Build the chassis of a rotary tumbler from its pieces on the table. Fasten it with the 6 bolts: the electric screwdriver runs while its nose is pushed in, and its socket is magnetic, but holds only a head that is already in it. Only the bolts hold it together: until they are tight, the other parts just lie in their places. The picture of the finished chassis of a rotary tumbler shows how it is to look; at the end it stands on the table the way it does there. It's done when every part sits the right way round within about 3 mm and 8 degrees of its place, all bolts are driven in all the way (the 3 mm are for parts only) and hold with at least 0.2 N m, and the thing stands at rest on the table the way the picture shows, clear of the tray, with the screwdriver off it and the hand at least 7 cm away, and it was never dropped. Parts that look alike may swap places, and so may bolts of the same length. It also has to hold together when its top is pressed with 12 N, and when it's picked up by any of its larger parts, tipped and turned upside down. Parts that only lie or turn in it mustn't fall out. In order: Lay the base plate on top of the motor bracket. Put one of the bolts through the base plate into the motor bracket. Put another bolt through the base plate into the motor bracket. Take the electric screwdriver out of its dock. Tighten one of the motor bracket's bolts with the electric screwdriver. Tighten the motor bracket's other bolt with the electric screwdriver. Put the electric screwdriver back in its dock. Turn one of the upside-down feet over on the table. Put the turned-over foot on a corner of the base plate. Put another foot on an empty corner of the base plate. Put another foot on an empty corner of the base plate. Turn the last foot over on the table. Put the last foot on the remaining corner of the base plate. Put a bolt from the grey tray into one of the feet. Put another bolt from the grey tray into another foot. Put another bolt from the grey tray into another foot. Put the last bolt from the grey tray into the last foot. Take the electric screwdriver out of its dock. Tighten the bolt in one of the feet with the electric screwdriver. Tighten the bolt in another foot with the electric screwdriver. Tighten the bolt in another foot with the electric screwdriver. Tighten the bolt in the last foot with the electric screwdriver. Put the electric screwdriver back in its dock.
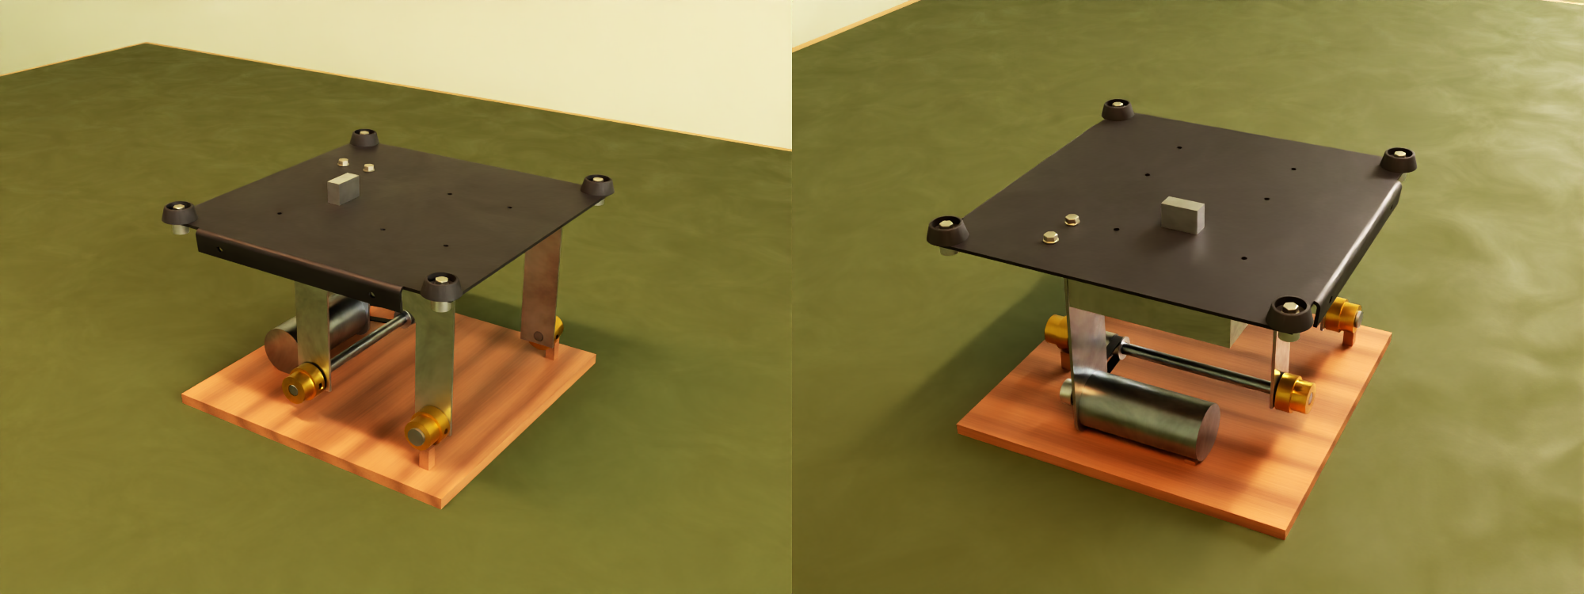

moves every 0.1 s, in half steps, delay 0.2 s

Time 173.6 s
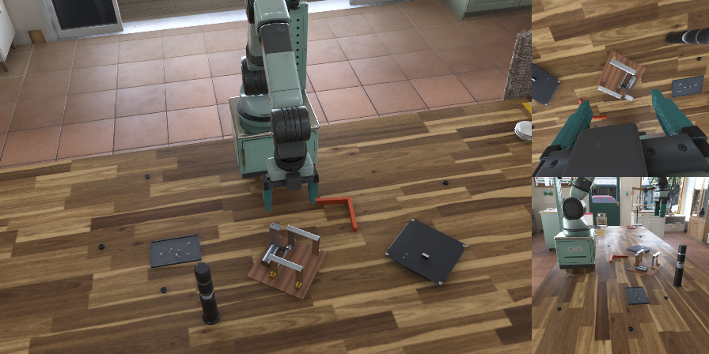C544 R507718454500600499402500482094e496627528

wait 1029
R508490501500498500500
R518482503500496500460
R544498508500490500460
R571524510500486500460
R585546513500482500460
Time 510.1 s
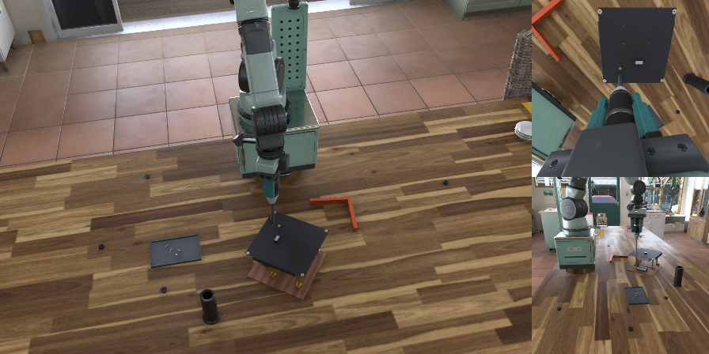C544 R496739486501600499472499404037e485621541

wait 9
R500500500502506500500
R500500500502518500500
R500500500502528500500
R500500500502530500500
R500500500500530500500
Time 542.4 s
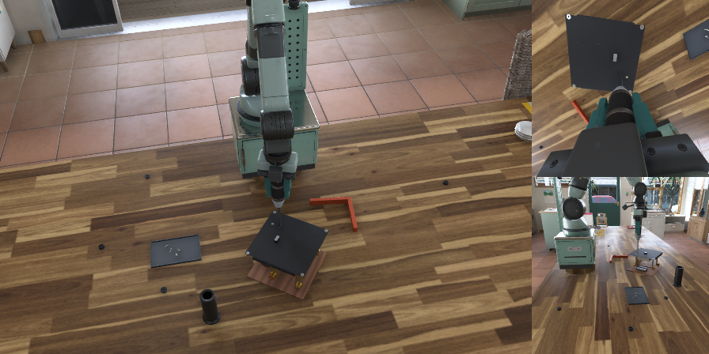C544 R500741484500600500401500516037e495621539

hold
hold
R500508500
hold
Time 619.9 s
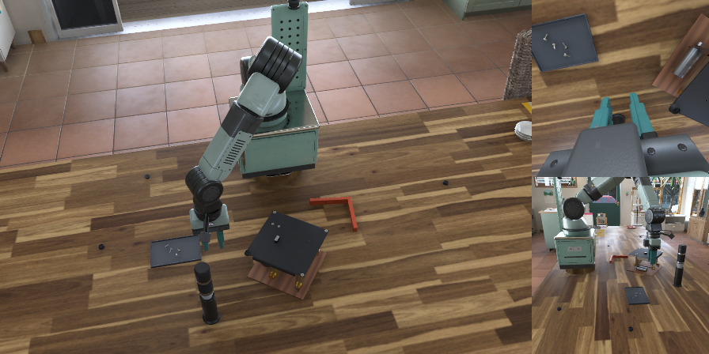C544 R450772468500600500598500518030e494654499

R395522531
R393522531
R393522531
R395520529
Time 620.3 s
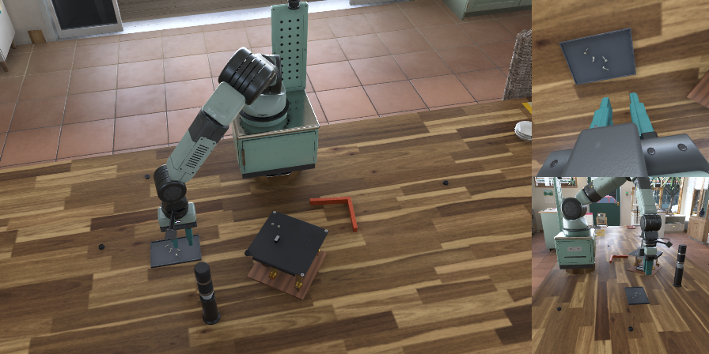C544 R428777474500600500598500518030e477659496

R395520529
R393520529
R393520527
R395520527
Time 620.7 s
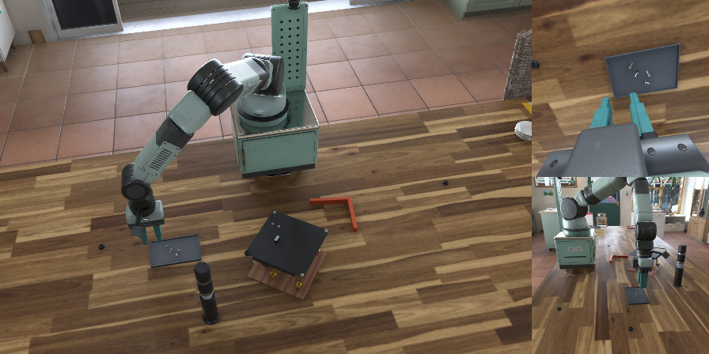C544 R404782481500600500598500518030e459667497

R397522530
R401526530
R405530528
R414534523
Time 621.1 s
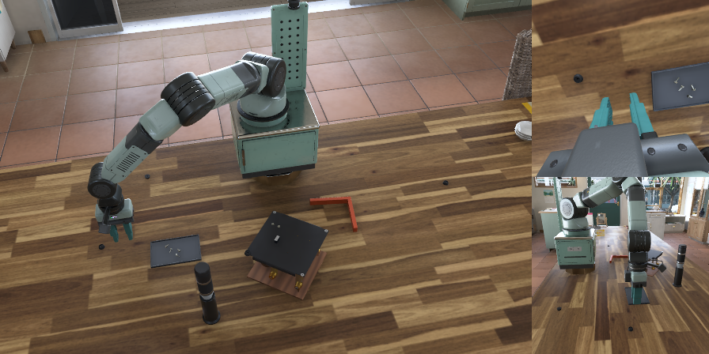C544 R382786488500600500598500518030e442678501

R443536515
R473536508
R490522501
R498508500
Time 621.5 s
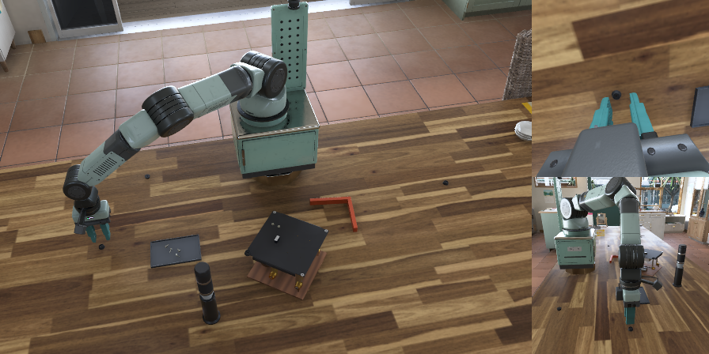C544 R366794492500600500598500518030e432689505

hold
hold
hold
hold
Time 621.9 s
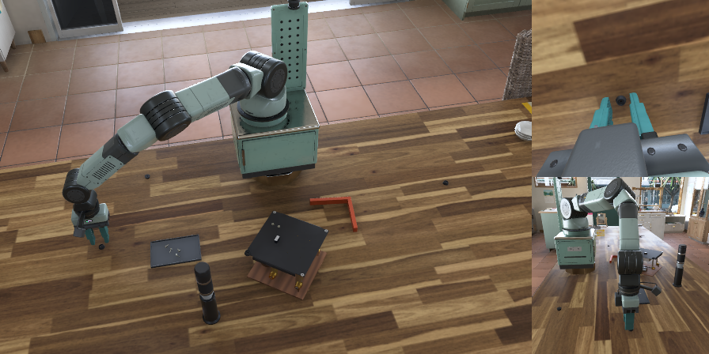C544 R366796492499600500598501518030e431690506

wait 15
R498508500
R498518500
R500520502
R500516502
R498512500502500500500
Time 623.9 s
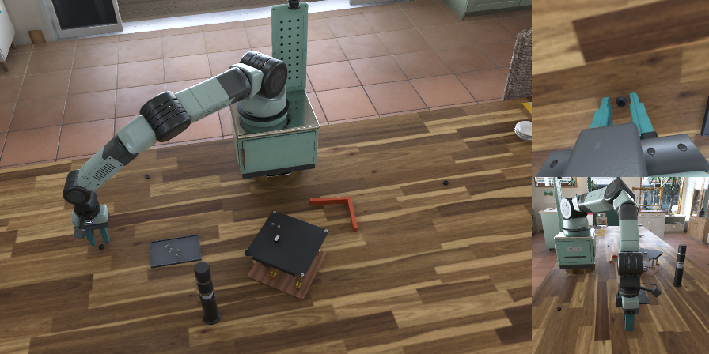C544 R365798492499600500598501518030e431692506

R498510500
R500506500
hold
R502502500
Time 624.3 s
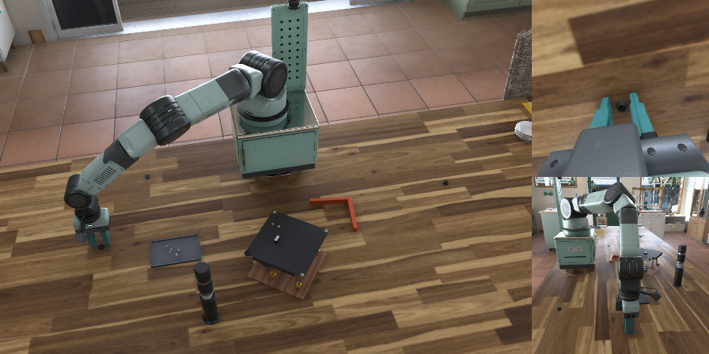C544 R365801492499600501598500518030e430694505

hold
R500500500
hold
hold
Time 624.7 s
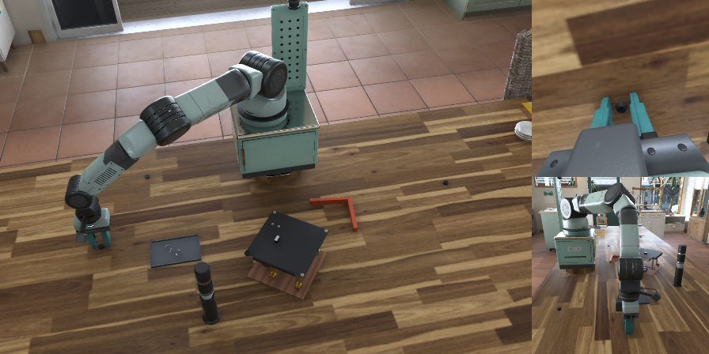C544 R365801492499600500598500518030e430694505

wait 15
R500500500500500500485
hold
hold
hold
hold
hold
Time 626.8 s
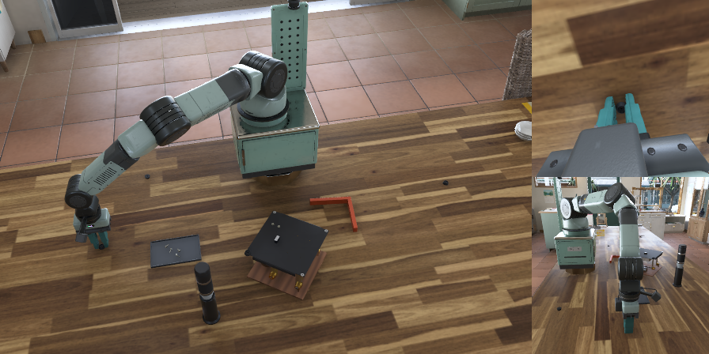C544 R365801492499600500598500518018e430694505

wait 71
R502490498
R508476497500498500500
R529462490500492500500
R553456484500484500500
R574454476500476500500
R587456471500474500500
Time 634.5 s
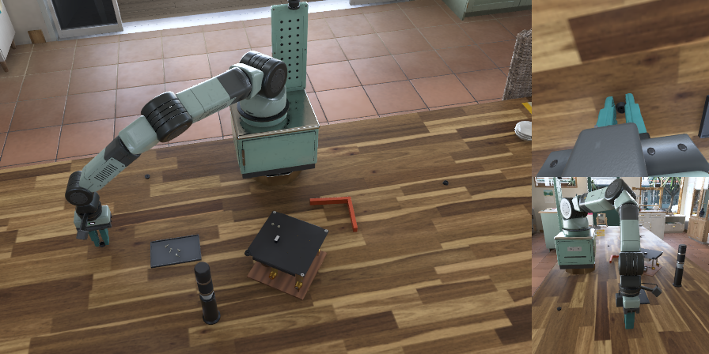C544 R370795491499600500597501522018e436685503

R593460468500472500500e570438480
R595462468500472498500
R591466471502472498500
R591466469502472500500
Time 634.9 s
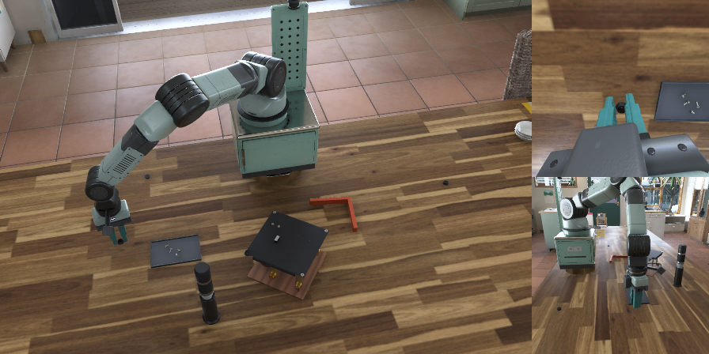C544 R389786484499600500591501542018e450671499

R595466468500472500500
R595470468500472498500
R595472470500470498500
R595472470500470500500
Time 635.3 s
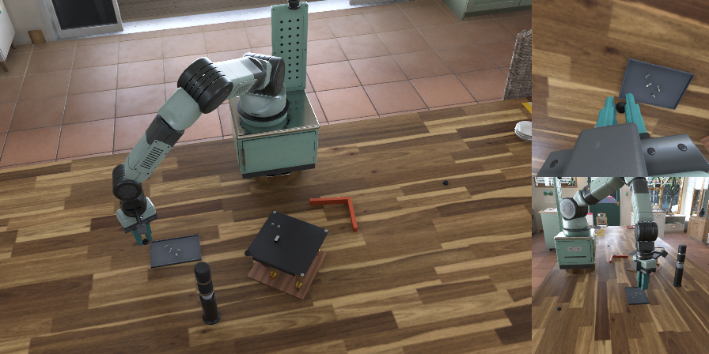C544 R409778477499600500580501560018e465660499

R597474468500470500500
R595478468500472498500
R595478468500472498500
R595480468500472500500
